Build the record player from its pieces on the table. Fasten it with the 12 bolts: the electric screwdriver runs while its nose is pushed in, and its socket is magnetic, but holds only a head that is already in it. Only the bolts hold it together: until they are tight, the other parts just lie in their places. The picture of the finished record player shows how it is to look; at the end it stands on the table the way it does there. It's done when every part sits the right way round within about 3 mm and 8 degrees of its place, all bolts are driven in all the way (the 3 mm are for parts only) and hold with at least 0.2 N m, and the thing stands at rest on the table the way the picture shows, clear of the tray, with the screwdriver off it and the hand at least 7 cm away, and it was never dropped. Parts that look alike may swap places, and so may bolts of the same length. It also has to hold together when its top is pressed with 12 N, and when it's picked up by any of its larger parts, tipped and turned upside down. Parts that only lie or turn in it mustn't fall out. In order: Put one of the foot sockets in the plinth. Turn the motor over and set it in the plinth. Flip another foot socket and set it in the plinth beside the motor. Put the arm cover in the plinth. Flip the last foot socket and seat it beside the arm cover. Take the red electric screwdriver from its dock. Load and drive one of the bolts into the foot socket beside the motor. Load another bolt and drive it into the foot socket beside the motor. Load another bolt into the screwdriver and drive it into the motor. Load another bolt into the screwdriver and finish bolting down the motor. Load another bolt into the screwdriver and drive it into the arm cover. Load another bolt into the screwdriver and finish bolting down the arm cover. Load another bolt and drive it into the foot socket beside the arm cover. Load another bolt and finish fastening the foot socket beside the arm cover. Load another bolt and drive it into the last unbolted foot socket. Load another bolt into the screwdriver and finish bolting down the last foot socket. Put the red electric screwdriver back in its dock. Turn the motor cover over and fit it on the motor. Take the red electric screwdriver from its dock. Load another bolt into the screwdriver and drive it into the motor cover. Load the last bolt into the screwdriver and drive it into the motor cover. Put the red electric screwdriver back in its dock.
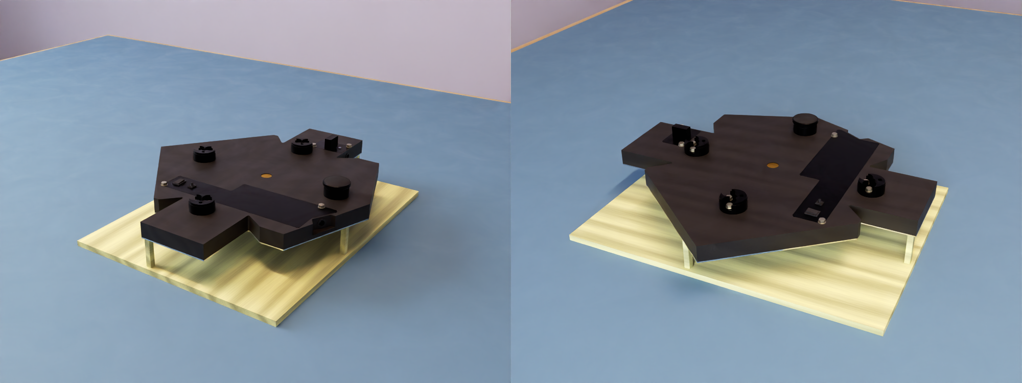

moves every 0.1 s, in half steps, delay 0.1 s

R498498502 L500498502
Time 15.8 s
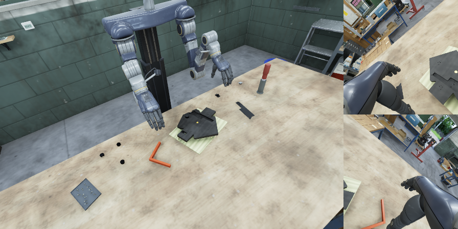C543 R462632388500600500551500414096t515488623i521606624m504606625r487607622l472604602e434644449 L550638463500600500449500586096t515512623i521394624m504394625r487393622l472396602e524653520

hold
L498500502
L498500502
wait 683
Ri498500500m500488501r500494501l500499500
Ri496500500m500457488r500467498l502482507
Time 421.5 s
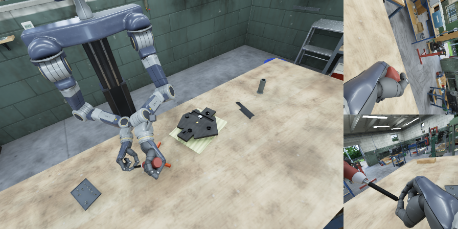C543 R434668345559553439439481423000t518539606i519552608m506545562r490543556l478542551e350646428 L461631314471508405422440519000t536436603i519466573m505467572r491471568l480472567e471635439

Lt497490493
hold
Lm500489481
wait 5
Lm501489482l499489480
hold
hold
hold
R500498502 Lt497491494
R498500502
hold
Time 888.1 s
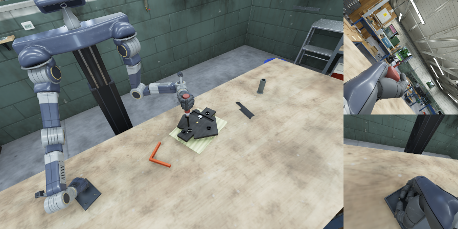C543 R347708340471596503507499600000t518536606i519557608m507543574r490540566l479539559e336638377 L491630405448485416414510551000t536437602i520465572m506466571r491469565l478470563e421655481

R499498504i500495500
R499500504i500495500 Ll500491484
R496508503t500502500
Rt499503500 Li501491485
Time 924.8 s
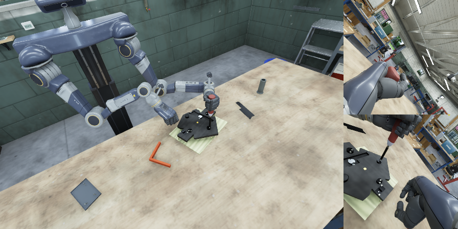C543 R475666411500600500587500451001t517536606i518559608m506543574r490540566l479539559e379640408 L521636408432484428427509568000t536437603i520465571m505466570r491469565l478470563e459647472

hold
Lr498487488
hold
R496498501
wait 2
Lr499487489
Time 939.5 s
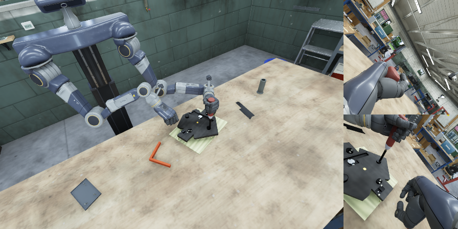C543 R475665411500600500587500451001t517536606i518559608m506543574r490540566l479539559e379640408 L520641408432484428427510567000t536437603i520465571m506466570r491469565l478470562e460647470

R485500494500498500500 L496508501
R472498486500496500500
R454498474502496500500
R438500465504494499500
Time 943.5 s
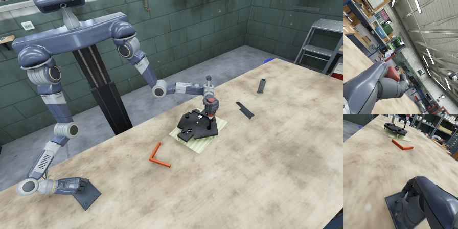C543 R353703347502595530599495511004t517533606i518561608m506543574r490540566l479539559e335651399 L520641408432485428427510567000t536437603i520465571m505466570r491469565l478470562e460647470

hold
hold
hold
Lr498487489
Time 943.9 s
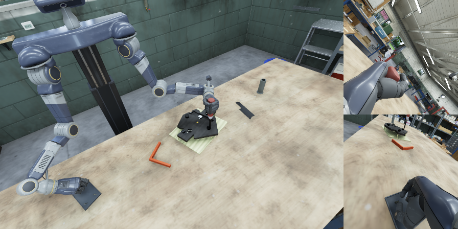C543 R353703347502595530599495511004t517533606i518561608m506543574r490540566l479539559e335651399 L520641408432484428427510567000t536437603i520465571m505466570r491469565l478470562e460647470

hold
hold
hold
hold
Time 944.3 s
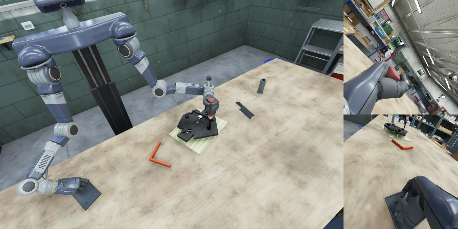C543 R353703347502595530599495511004t517533606i518561608m506543574r490540566l479539559e335651399 L520641408432484428427510567000t536437603i520465571m505466570r491469565l478470562e460647470

hold
hold
R500500502
R501506504
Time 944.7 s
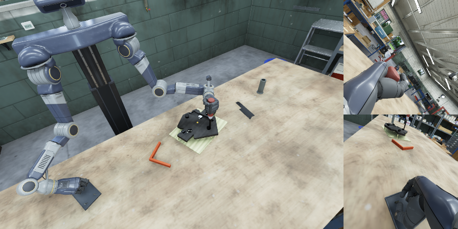C543 R353703347502595530599495511004t517533606i518561608m506543574r490540566l479539559e335651399 L520641408432484428427510567000t536437603i520465571m505466570r491469565l478470562e460647470

R501512506498498502500
R503516506
R503518506
R501514504
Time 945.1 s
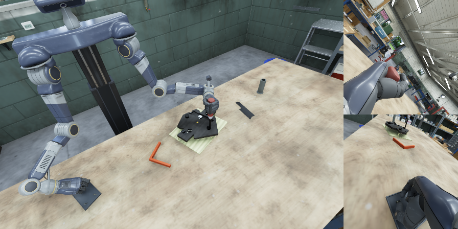C543 R353705347500596529599496512004t517533606i518561608m506543574r490540566l479539559e335651400 L520641408432484428427510567000t536437603i520465571m505466570r491469565l478470562e460647470

R498508502
Lr499487489
hold
hold
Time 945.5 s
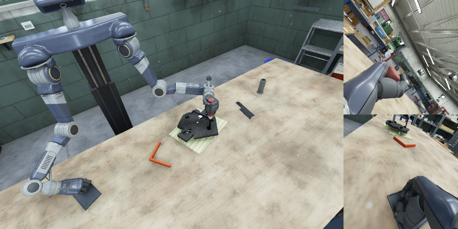C543 R353707348500596529599496512004t517533606i518561608m506543574r490540566l479539559e335651400 L520641408432485428427510567000t536437603i520465571m505466570r491469565l478470562e460647470

hold
hold
hold
R500500502
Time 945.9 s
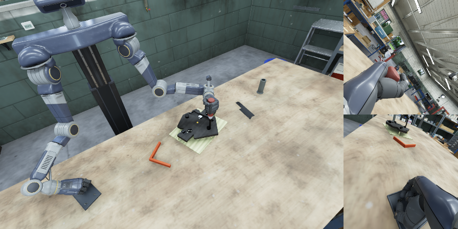C543 R353707348500596529599496512004t517533606i518561608m506543574r490540566l479539559e335651400 L520641408432484428427510567000t536437603i520465571m505466570r491469565l478470562e460647470

R500502502
R500504502
R500506502
R501508504 L496508501
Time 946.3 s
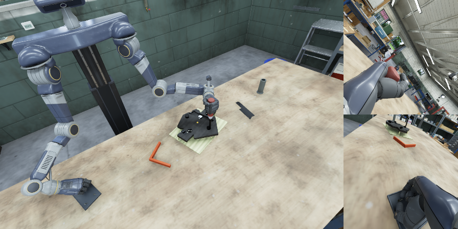C543 R353707348500596529599496512005t518533606i518561608m506543574r490540566l479539559e335651400 L520641408432484428427510567000t536437603i520465571m505466570r491469565l478470562e460647470

hold
Rt500500501
hold
L498508500r498487489
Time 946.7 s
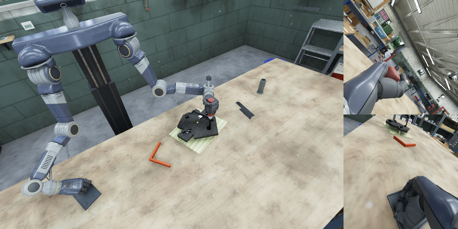C543 R353708348500596529599497512005t518533606i518561608m506543574r490540566l479539559e335651400 L520641408432485428427510567000t536437603i520465571m505466570r491469565l478470562e460647470

hold
Rt499505500i500495500
hold
R499506504i500495500
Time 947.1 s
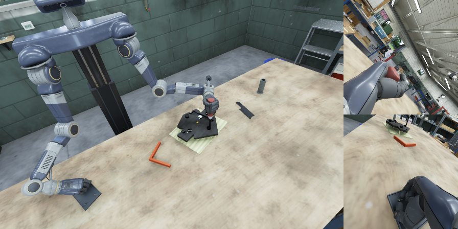C543 R353708348500596529599497512002t518534606i518559608m506543574r490540566l479539559e335651400 L520641408432485428427510567000t536437603i520465571m505466570r491469565l478470562e460647470

Rt500502501i501495500
R501504504i501495500
Ri500495500
Rt500499501i500499500 Lm500487489
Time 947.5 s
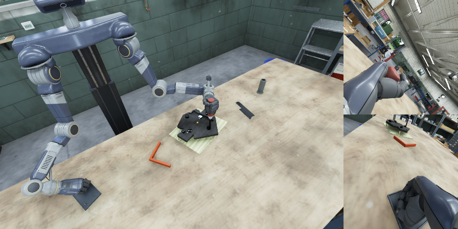C543 R353708348500596529599496512000t517538606i519553608m506543574r490540566l479539559e335651400 L520641408432485428427510567000t536437603i520465571m505466570r491469565l478470562e460647470

R501506504t500500499i500497498
Rt501503498i501495497m500500497r500500497l500500498
R501504504t501504498
Rm500500497l501500497
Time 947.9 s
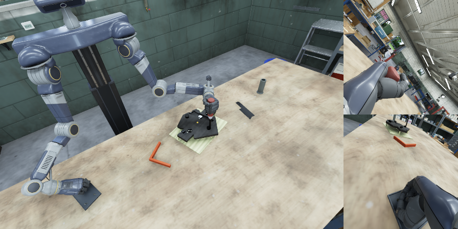C543 R353708348500596529599496512000t518538605i519551607m506543572r490541564l479539558e335651400 L520641408432485428427510567000t536437603i520465571m506466570r491469565l478470562e460647470

Rm500500497r500500497 Lr499487489
Rm500500497l501501498
Rm500500497r500500497l500500498
Rm500500497r500500497l500500498
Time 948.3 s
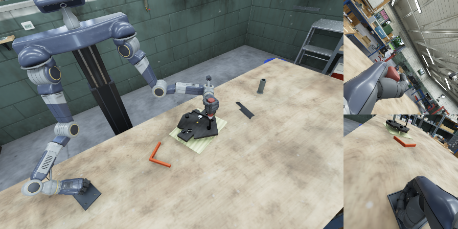C543 R353708348500596529599496512000t518538605i519551607m506543568r490540561l479540556e335651400 L520641408432485428427510567000t536437603i520465571m506466570r491469565l478470562e460647470

Rm500500497l500500498
R500502502m500500497r500501497l500500498
R500498502m500500497l500501498
R499492504m500501498
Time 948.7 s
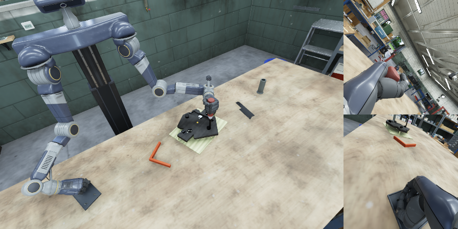C543 R353708348500596529599496512000t518538605i519551607m506543565r490541558l479540553e335651400 L520641408432485428427510567000t536437603i520465571m506466570r491469565l478470562e460647470

R499488504r499501499l500501499
R500486502m500501499l500501499
R502490500m500501499r499501499
Rr500501499l500501499
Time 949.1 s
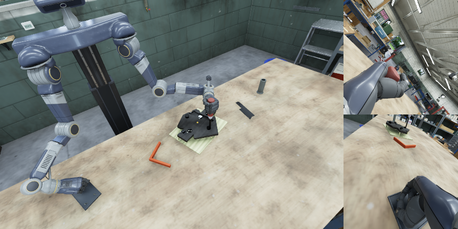C543 R353706348500596529599496512000t518538605i519551607m506545563r490542557l478541552e335651401 L520641408432485428427510567000t536437603i520465571m506466570r491469565l478470562e460647470

hold
hold
hold
Rr500501500
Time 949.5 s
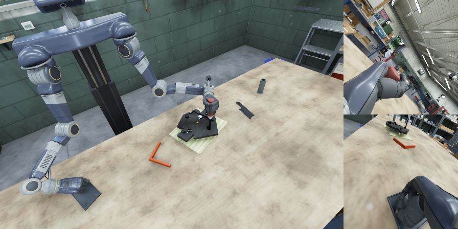C543 R353705348500596529599496512000t518538605i519551607m506545562r490542556l478542551e335651401 L520641408432485428427510567000t536437603i520465571m506466570r491469565l478470562e460647470

Lr498487489
hold
hold
hold
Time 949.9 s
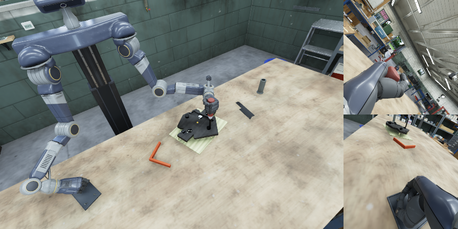C543 R353705348500596529599496512000t518538605i519551607m506545562r490543556l478542551e335651401 L520641408432485428427510567000t536437603i520465571m506466570r491469565l478470562e460647470

hold
hold
hold
hold
